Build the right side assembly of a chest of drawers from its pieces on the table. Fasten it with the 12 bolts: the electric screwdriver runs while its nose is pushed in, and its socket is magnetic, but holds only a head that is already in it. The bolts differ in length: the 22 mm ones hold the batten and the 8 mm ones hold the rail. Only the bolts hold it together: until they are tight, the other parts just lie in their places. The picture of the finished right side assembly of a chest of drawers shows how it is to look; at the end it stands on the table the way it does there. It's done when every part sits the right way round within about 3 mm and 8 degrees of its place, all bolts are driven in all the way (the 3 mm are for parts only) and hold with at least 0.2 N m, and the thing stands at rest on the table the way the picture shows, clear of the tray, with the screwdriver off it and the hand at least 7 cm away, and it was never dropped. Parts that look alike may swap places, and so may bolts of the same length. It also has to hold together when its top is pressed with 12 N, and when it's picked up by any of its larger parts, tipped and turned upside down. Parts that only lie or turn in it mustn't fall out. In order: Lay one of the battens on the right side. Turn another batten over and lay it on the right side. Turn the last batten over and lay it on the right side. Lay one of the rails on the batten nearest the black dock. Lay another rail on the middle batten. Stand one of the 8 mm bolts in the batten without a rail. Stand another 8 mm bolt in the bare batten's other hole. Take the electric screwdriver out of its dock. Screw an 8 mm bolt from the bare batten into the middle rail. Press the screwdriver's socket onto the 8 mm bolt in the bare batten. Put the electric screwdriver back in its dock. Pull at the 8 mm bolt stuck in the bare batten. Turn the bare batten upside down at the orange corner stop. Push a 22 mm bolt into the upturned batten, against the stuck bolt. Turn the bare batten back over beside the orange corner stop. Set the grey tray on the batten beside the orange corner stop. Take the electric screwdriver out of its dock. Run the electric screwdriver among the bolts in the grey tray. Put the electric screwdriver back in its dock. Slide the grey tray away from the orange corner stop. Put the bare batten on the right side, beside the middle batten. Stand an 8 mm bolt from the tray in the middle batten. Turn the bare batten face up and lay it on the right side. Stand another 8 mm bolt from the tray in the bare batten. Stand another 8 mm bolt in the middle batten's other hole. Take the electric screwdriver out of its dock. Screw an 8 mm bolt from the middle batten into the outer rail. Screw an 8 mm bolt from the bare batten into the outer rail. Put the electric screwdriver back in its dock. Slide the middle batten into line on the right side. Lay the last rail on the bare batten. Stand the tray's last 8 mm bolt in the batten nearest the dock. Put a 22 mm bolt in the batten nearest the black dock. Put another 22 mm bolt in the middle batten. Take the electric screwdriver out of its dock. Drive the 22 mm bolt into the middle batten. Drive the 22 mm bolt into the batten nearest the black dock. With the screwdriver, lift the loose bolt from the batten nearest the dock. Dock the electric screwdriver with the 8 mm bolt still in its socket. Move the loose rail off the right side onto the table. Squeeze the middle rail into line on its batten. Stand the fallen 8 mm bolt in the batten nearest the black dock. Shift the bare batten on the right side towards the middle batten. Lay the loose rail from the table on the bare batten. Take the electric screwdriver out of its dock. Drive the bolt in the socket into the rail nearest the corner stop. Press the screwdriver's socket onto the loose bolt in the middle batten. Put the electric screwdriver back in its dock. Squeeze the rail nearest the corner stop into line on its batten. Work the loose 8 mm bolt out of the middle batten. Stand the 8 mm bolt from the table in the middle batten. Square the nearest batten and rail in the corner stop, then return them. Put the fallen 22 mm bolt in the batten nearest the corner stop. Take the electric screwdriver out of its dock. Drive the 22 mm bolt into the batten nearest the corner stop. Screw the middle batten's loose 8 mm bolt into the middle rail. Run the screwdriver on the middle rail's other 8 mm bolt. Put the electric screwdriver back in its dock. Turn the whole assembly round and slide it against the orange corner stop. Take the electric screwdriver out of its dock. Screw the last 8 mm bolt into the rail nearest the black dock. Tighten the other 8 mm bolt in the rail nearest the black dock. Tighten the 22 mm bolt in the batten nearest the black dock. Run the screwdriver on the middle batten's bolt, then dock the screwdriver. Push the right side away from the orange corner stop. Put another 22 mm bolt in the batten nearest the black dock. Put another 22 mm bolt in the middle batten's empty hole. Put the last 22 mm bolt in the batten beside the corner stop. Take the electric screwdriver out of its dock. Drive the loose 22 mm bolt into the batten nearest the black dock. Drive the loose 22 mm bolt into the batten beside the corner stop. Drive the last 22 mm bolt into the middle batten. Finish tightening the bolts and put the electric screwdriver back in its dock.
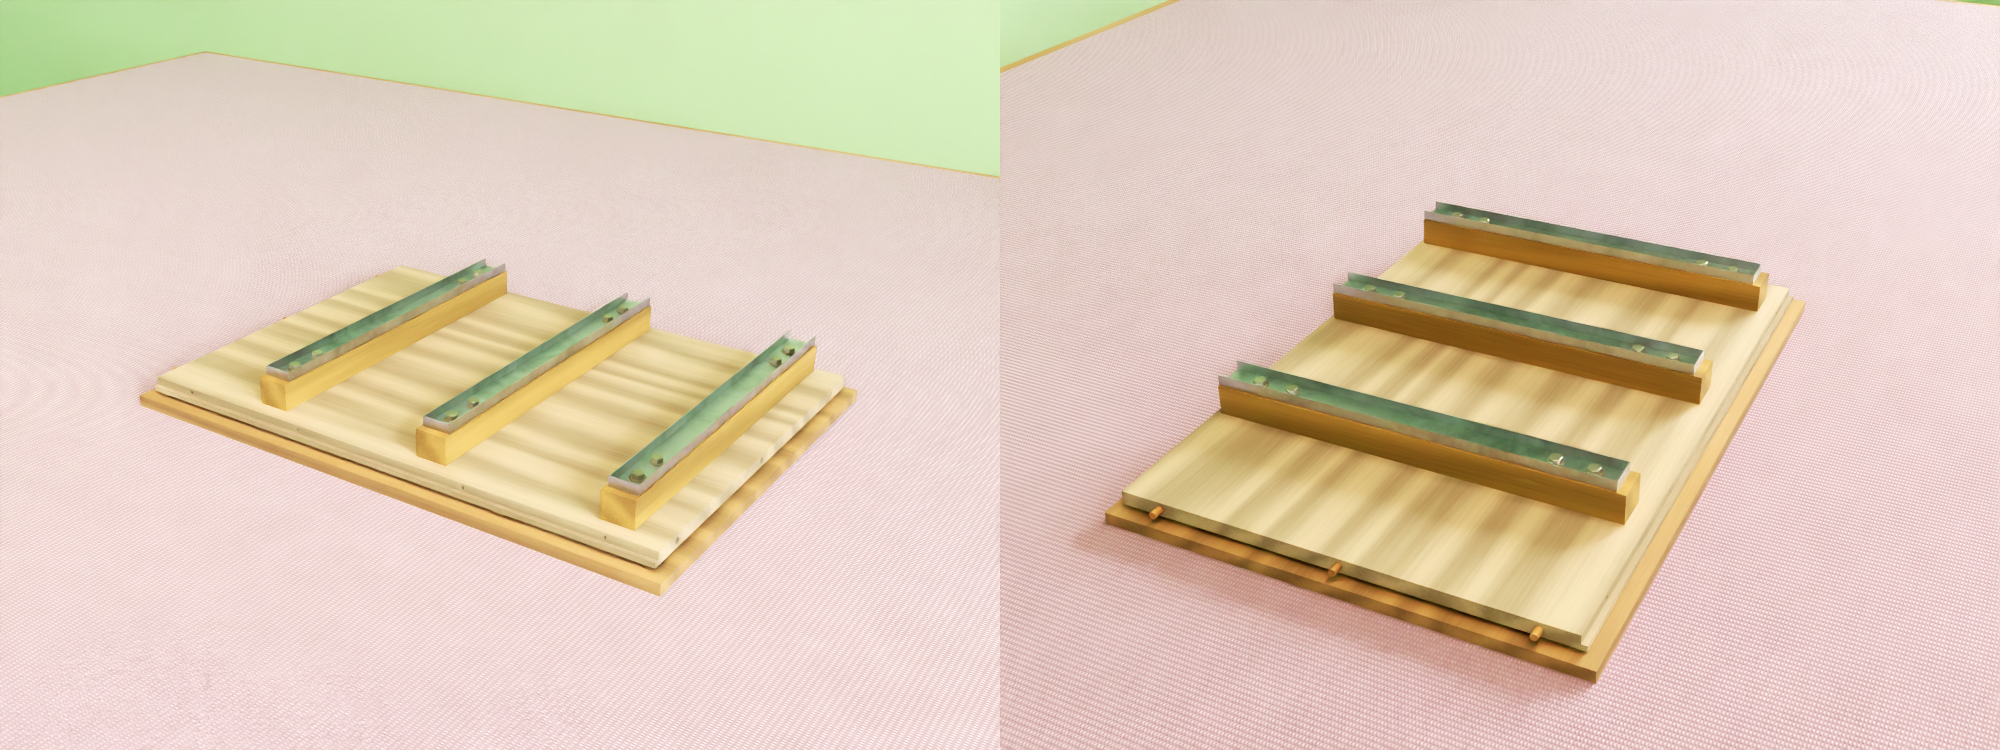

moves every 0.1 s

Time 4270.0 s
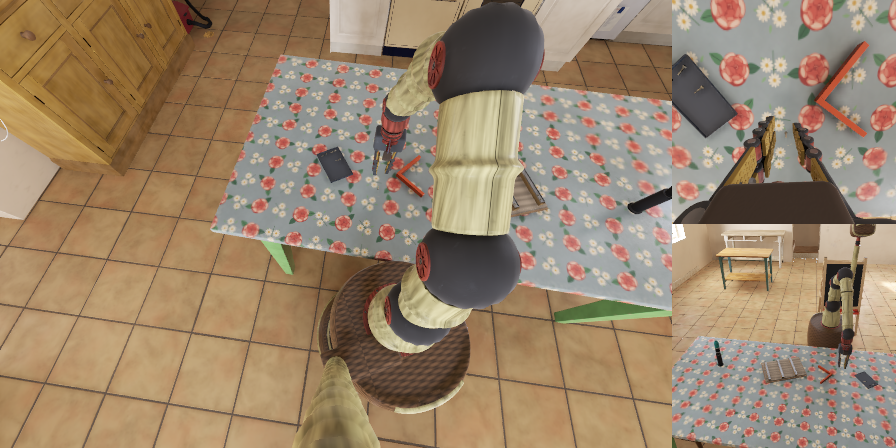C566 R541695391500600501599500485028e541549319

R498502493500486500500
R498503490500479500500
R497504487500473500500
R497506486500469500500
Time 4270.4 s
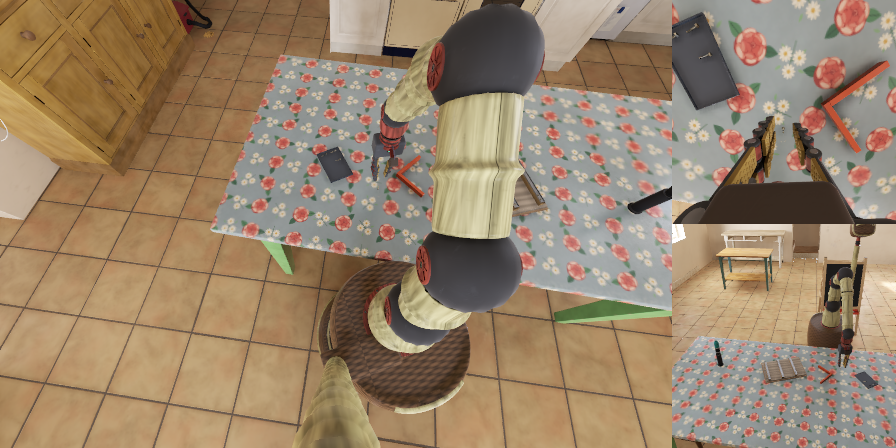C566 R540697387500600501598500518028e541548318

R496507485500468500500
R497507486500470500500
R498506488500475500500
R499505491501481500500
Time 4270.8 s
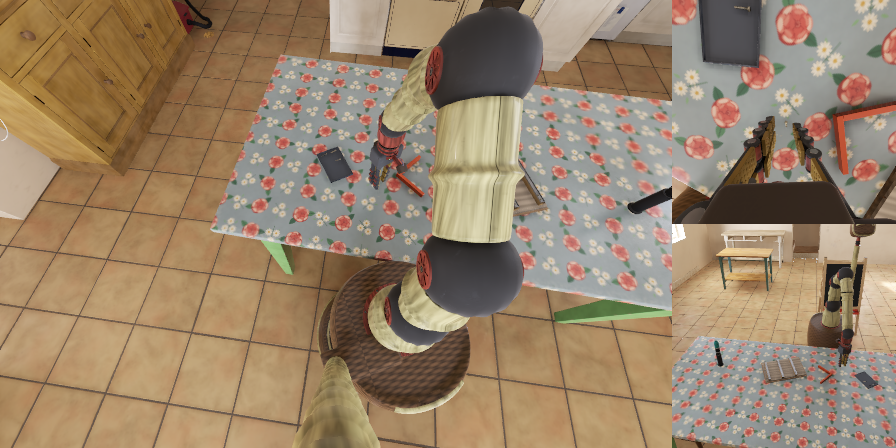C566 R539701382500600501583499556028e540549317

R499504493500488500500
R499503496500494500500
R500502499
R500502499
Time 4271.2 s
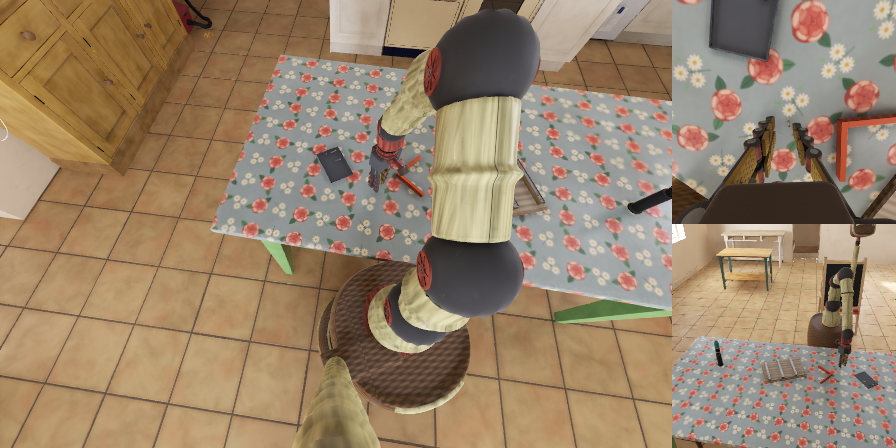C566 R539703381501600501578499563028e540549317

R501503499
R501505498
R500507498
R499507499
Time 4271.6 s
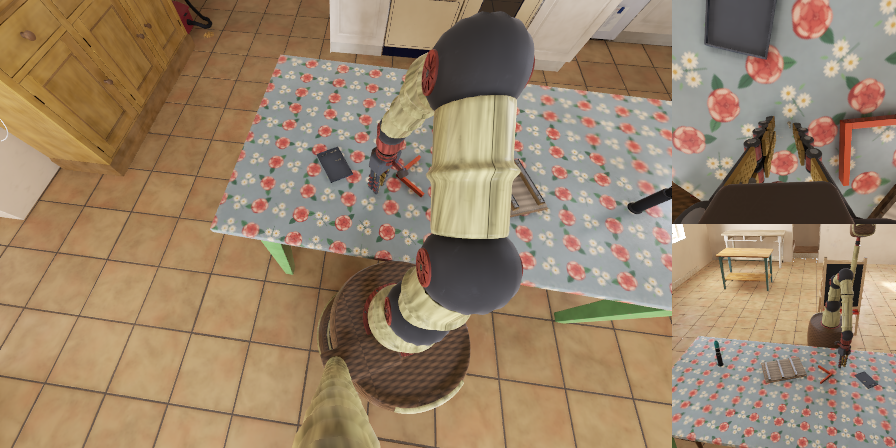C566 R538706380500600501578499562028e540550319

R499505498
R498502497
R497500496
R497499496
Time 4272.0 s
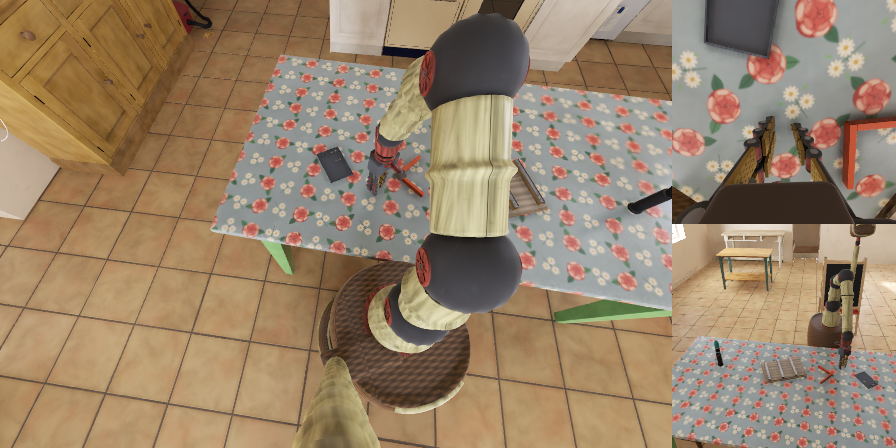C566 R538707380501600501578499562028e540551320

R497498496
R497497496
R496497497
R497496497
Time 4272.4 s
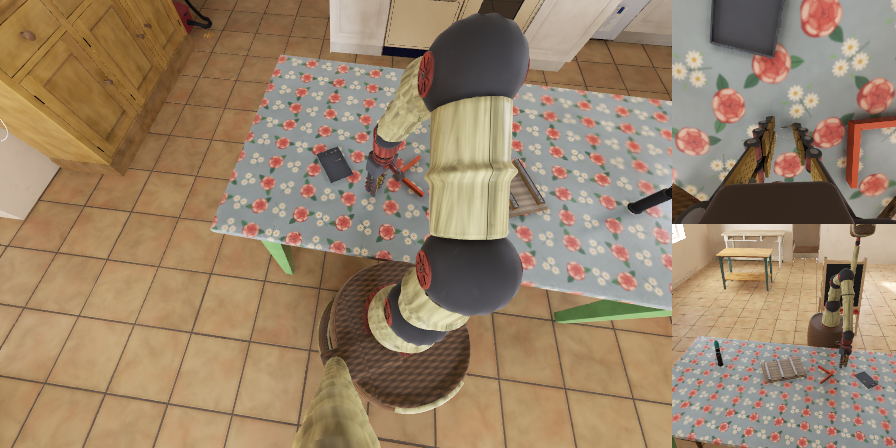C566 R536707379501600501578499562028e539551319

R498494497
R499491498
R500488501
R500486504
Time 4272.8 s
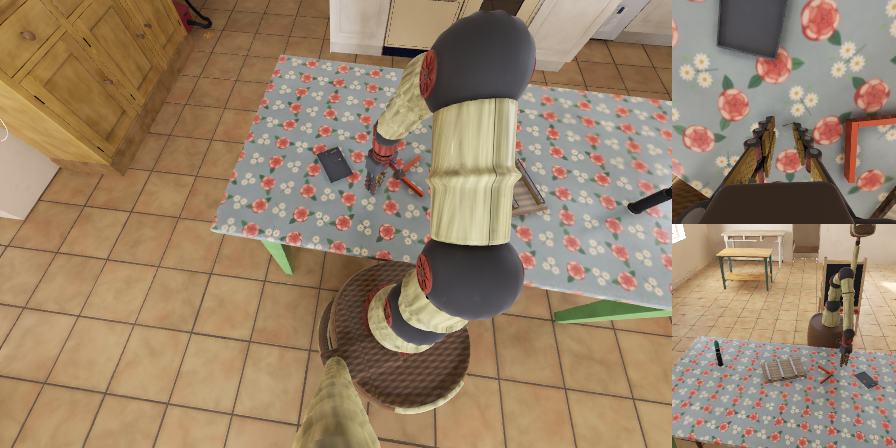C566 R536703379501600501578499562028e539549317

R500485508
R499485511
R499487513
R499489512
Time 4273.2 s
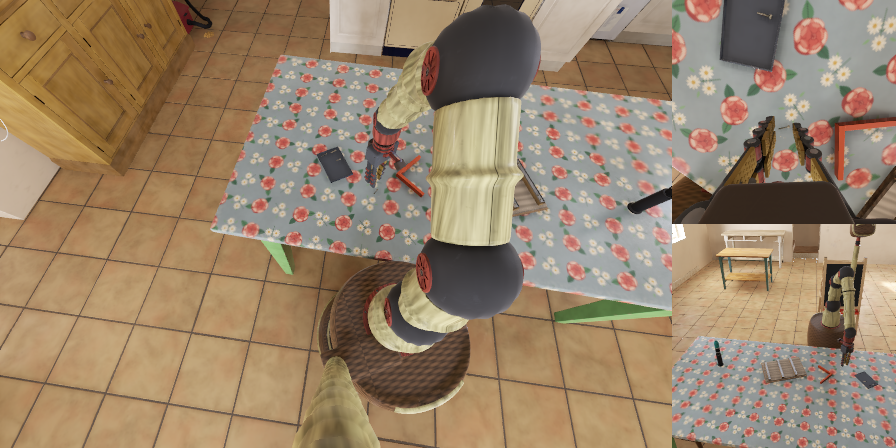C566 R535698383500600501578499562028e539548316

R500492509
R500494505
hold
hold
R500499499
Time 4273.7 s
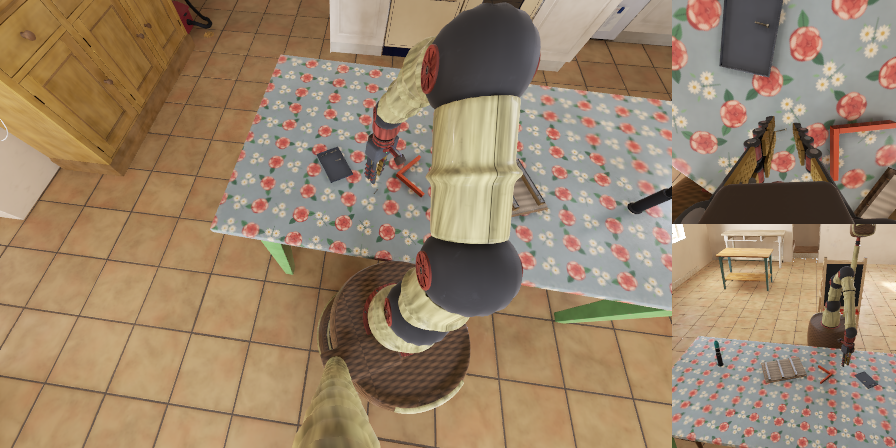C566 R535696386500600501578499562028e539547316

hold
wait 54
R500498499500500500483
R501499498500504500500
R501499498500508500500
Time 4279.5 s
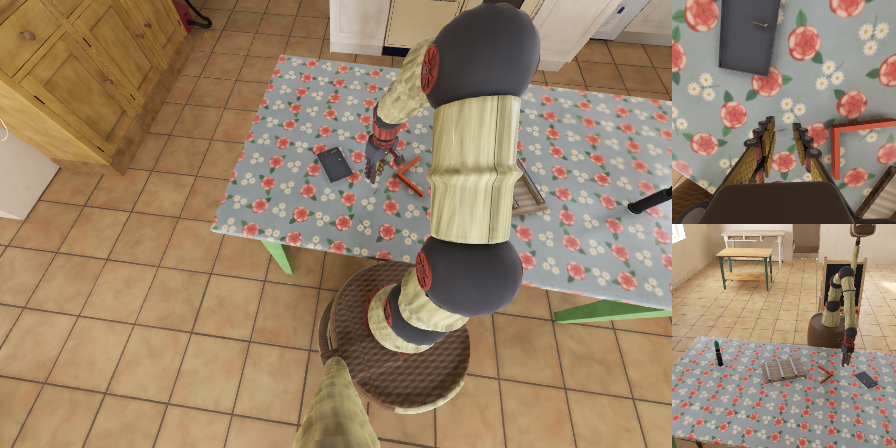C566 R535696385501600501581499559026e539547316

R502500497500515500500
R502500496500521500500
R502502494500528500500
R503502493500532500500
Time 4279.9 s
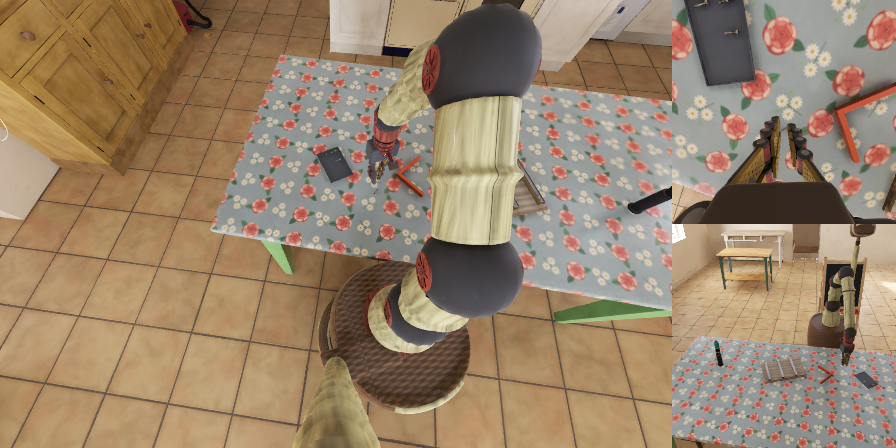C566 R536697384501600501596499529011e539547316

R504502493500534500500
R504502493500535500500
R503503493500535500500
R502503494500534500500
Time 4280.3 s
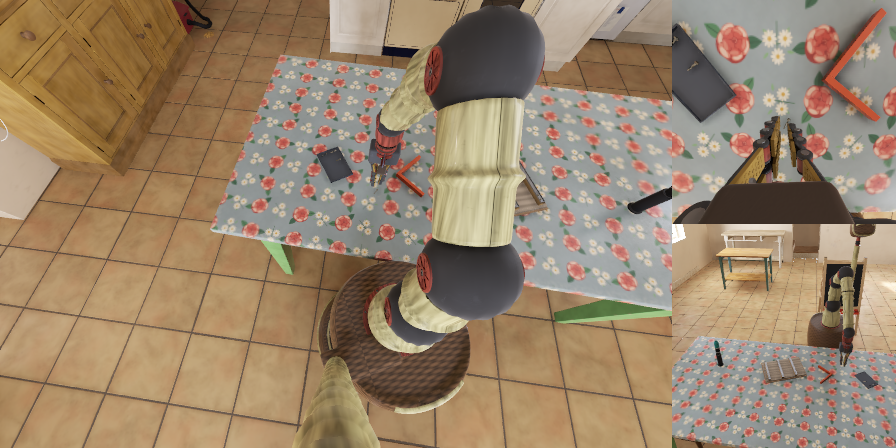C566 R538699381501600501597500478011e540547316

R502504495500532500500
R503506495500528500500
R502508496500521500500
R501509497501514500500
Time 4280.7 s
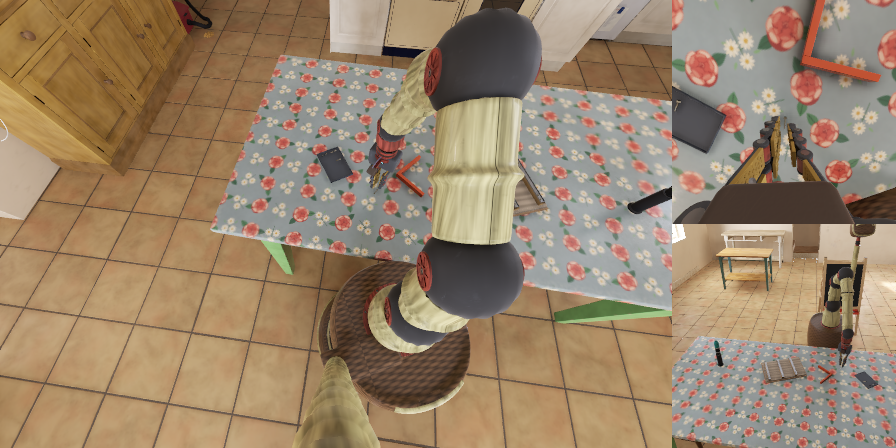C566 R538702380500600500583500444011e540549317

R501508498501508500500
R501506498
R501503500
hold
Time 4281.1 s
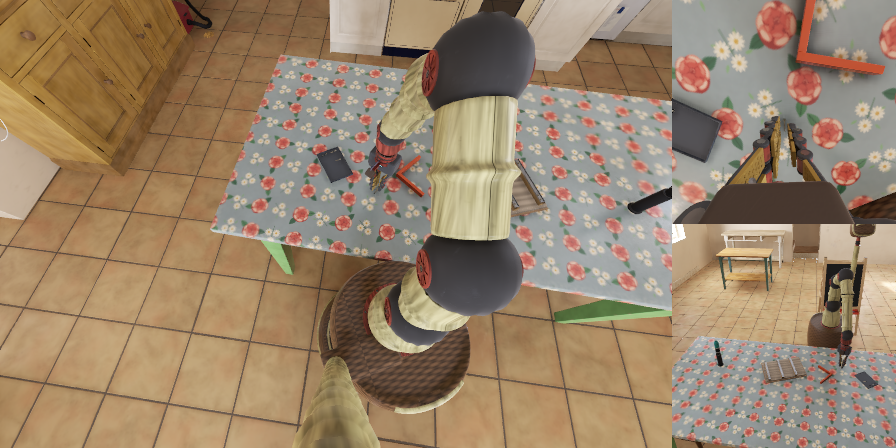C566 R539705379500600501580500440011e540550318

hold
hold
hold
hold
hold
R500499499
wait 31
R500500499
R500501499
R501504499
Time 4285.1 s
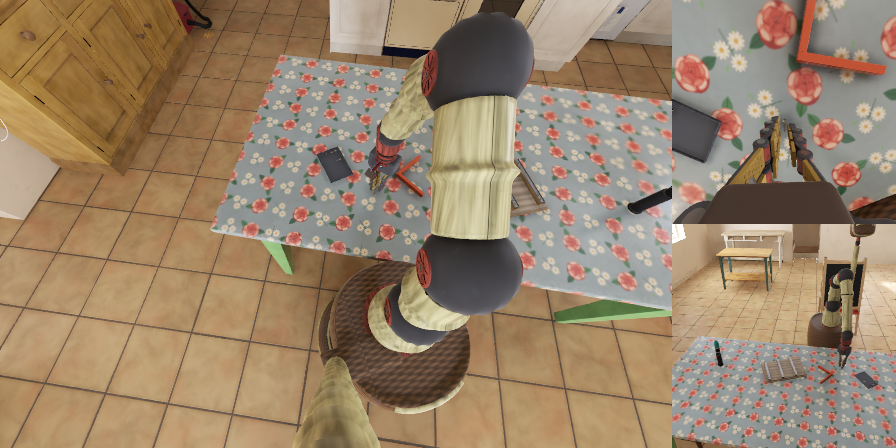C566 R539706379500600501580500440011e540551319

R501506499500501500500
R500507499
R500506499
R501505499
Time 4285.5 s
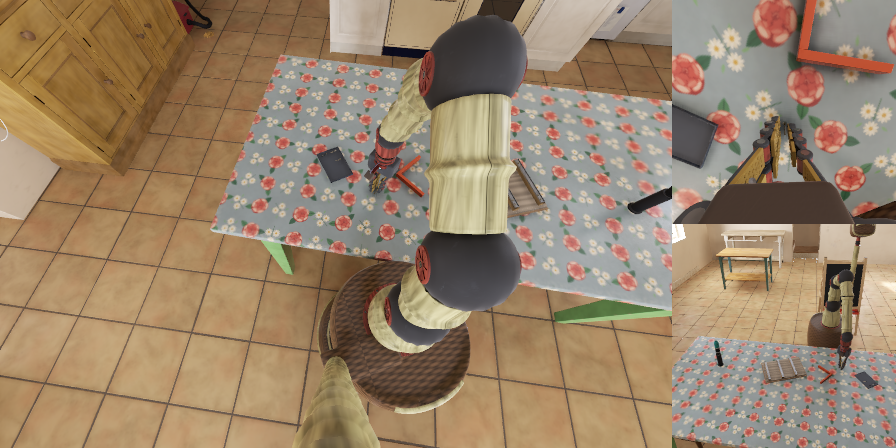C566 R539709379500600501580500440011e540552321

R501504498
hold
hold
hold
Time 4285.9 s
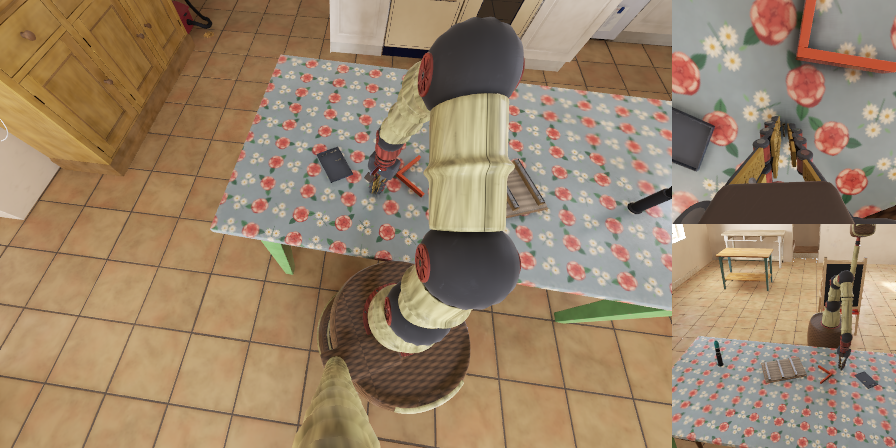C566 R539711379500600501580500440011e540553322

R500499499
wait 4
R500500499
hold
R500500499
R501500500
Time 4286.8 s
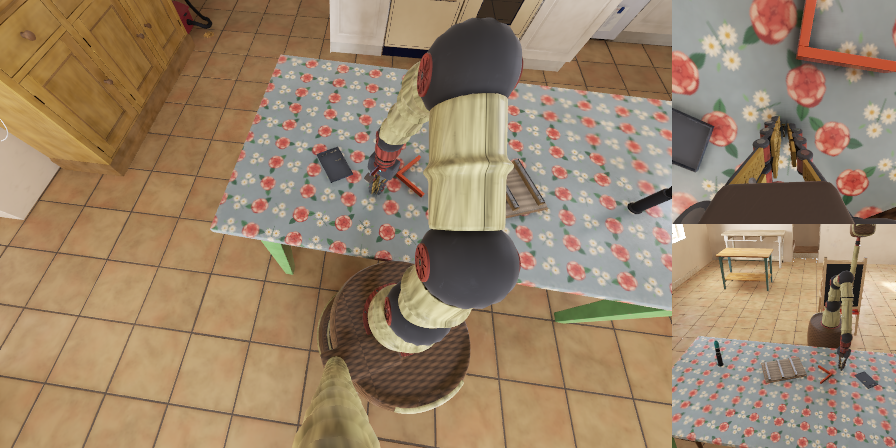C566 R539711379500600501580500440011e540554322

R501501500
R501501499
R500499499
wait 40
R500499499500500500494
R500499499500500500494
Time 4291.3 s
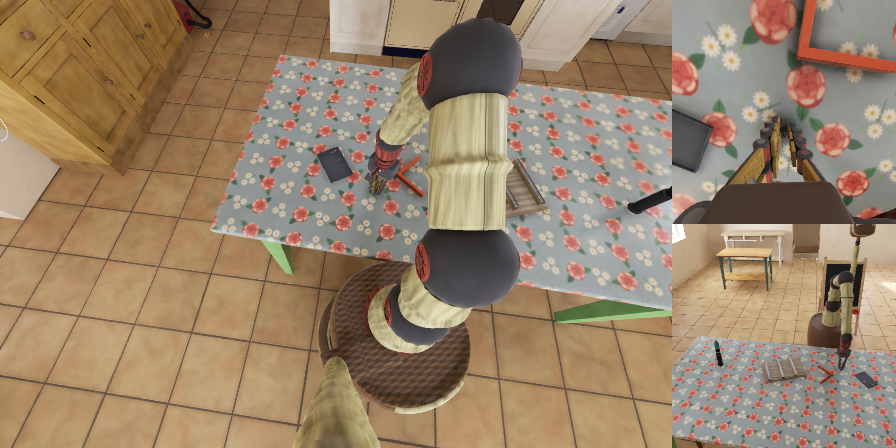C566 R539711379500600501580500440011e540554322

R500499499500500500494
hold
R500498499500500500493
hold
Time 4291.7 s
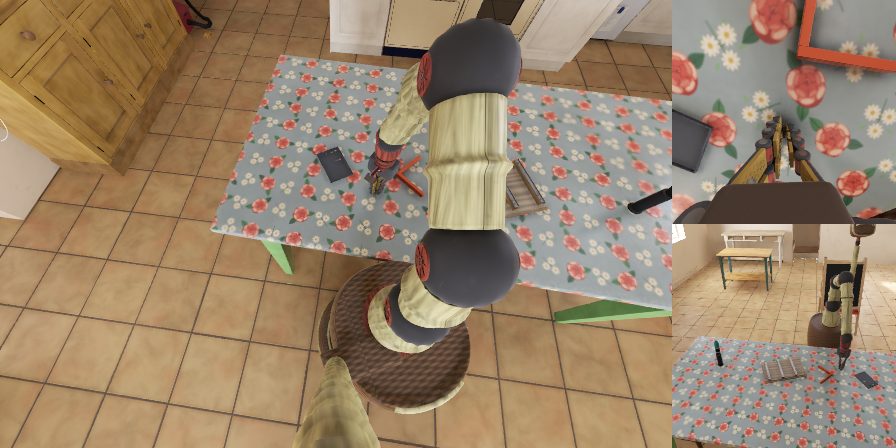C566 R539712379500600501580500440006e540554322

hold
hold
hold
hold
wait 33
